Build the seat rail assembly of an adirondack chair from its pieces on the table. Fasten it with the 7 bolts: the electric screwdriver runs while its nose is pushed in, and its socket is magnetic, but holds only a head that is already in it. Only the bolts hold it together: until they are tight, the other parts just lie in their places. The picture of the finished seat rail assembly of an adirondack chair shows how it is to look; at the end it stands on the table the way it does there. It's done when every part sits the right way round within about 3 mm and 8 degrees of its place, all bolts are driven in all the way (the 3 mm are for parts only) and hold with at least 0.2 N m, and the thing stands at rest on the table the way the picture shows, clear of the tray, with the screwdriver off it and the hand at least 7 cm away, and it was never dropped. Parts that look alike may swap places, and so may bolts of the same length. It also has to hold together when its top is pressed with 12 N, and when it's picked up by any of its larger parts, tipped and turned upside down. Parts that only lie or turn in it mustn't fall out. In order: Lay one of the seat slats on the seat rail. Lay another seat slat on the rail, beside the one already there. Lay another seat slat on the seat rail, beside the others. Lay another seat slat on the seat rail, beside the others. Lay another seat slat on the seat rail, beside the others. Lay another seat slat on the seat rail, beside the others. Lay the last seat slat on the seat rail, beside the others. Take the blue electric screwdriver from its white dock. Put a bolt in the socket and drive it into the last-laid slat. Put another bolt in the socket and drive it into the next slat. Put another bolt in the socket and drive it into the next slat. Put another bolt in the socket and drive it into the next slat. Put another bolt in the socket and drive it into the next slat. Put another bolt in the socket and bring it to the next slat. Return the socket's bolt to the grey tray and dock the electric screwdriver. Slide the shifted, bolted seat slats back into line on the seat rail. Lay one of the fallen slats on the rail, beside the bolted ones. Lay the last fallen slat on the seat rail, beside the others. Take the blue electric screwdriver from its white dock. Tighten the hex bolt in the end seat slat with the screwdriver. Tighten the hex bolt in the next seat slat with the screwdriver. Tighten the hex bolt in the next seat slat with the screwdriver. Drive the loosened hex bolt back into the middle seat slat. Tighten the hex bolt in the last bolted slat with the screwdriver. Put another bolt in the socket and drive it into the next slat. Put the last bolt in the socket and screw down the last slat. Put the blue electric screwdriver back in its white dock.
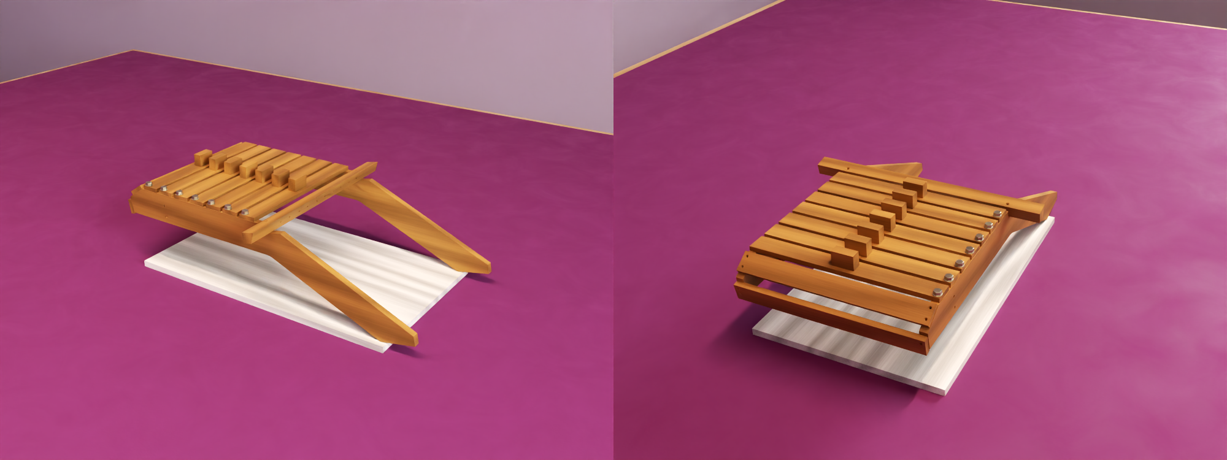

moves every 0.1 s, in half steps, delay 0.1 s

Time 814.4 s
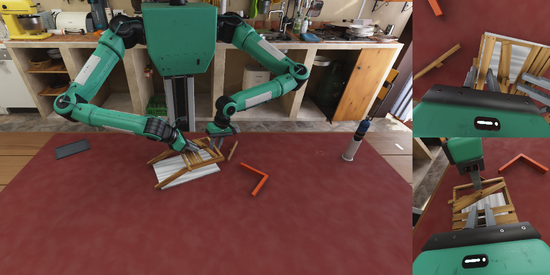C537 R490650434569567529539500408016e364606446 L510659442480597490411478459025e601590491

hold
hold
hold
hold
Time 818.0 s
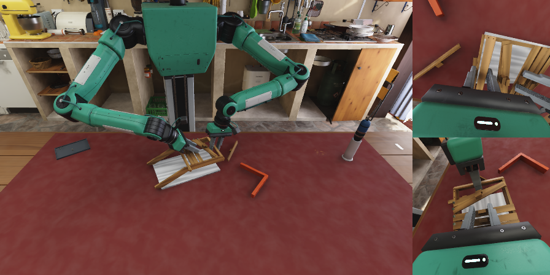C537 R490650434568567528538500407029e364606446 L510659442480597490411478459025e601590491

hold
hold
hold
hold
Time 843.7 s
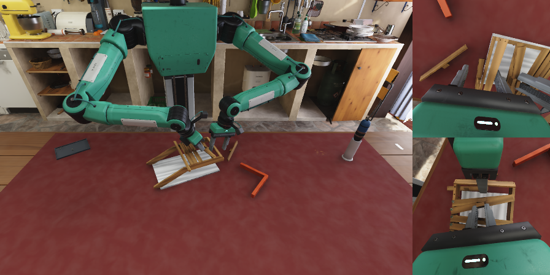C537 R495651436538588529561500421016e382599433 L513660444480597490412477459060e604590495

hold
hold
hold
hold
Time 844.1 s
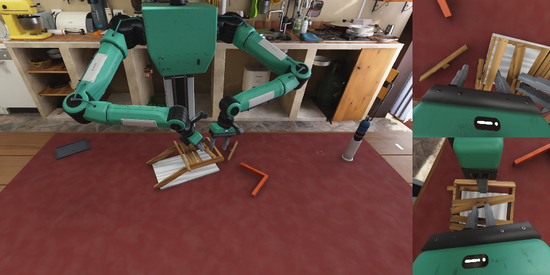C537 R495651436538588529561500421016e382599433 L513660444480597490412477459060e604590495

hold
hold
hold
hold
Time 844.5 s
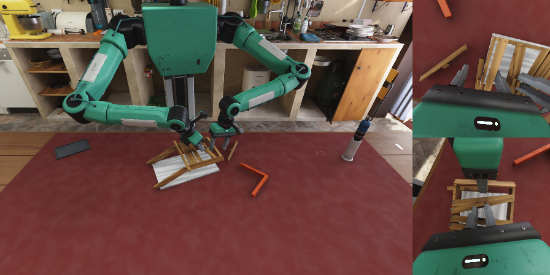C537 R495651436538588529561500421016e382599433 L513660444480597490412477459061e604590495

hold
hold
hold
hold
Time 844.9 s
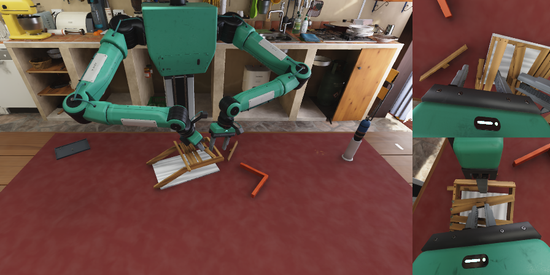C537 R495651436538588529561500421016e382599433 L513660444480597490412477459061e604590495

hold
hold
hold
hold
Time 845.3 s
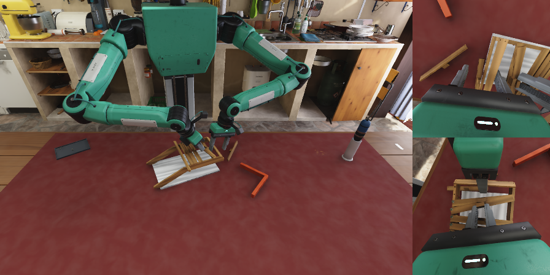C537 R495651436538588529561500421016e382599433 L513660444480597490412477459061e604590495

hold
hold
hold
hold
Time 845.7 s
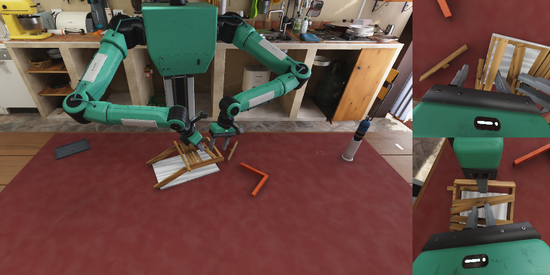C537 R495651436538588529561500421016e382599433 L513660444480597490412477459061e604590495

hold
hold
hold
hold
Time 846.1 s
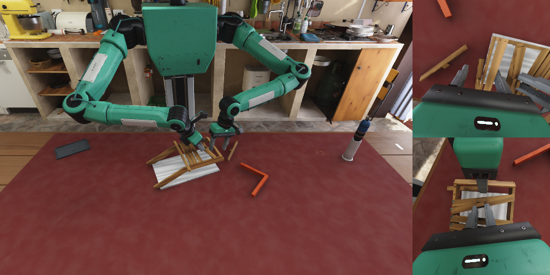C537 R495651436538588529561500421016e382599433 L513660444480597490412477459061e604590495

hold
hold
hold
hold
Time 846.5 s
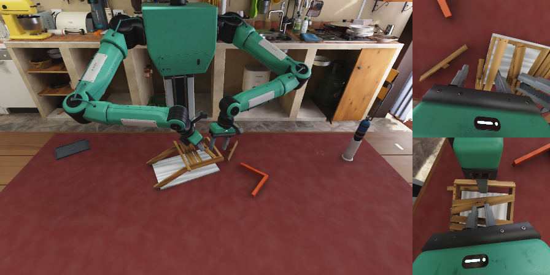C537 R495651436538588529561500421016e382599433 L513660444480597490412477459061e604590495

hold
hold
hold
hold
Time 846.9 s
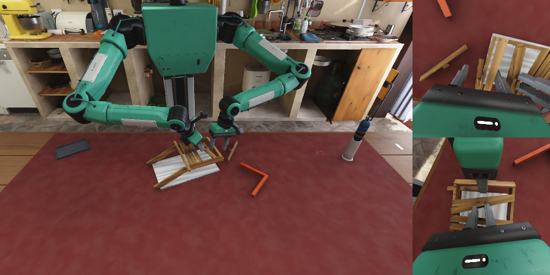C537 R495651436538588529561500421016e382599433 L513660444480597490412477459061e604590495

hold
hold
hold
hold
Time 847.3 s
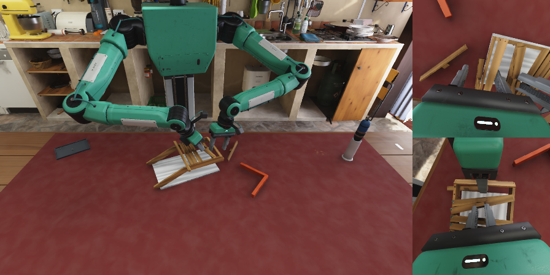C537 R495651436538588529561500421016e382599433 L513660444480597490412477459061e604590495

hold
hold
R497500499
R498500501
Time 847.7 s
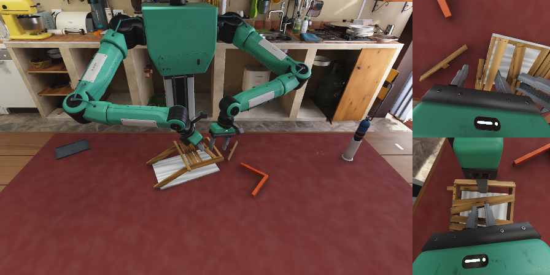C537 R495651436538588529561500421016e382599433 L513660444480597490412477459060e604590495

hold
hold
hold
hold
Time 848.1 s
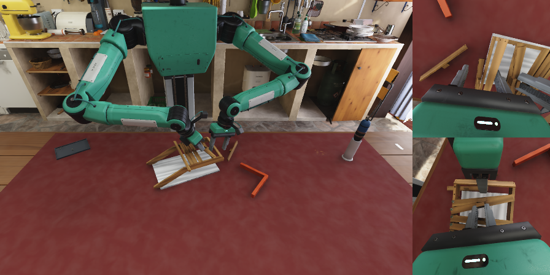C537 R495651436538588529561500421016e382599433 L513660444480597490412478459060e604590495

hold
hold
hold
R498500501501502502516
